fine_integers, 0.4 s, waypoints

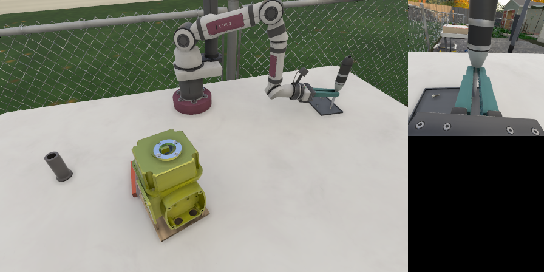R 203 538 79, 20 97 -10, 98 -20 0, 9. Camera 866 -125 561, -74 15 -65, 22 97 -4
20262,53776,7910,-14416,-11673,-13007,949

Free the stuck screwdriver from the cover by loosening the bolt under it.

20340,53710,7867,-14389,-11647,-13014,0
